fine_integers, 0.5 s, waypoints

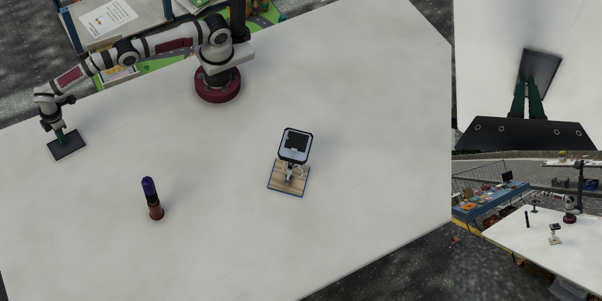R -18 -590 16, 2 -7 -100, 96 28 0, 6. Camera 1059 -482 1519, -45 22 -87, 45 90 -1
-1752,-59029,1561,18530,24642,-684,598

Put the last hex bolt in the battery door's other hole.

-1473,-58220,2959,18681,24616,-418,0
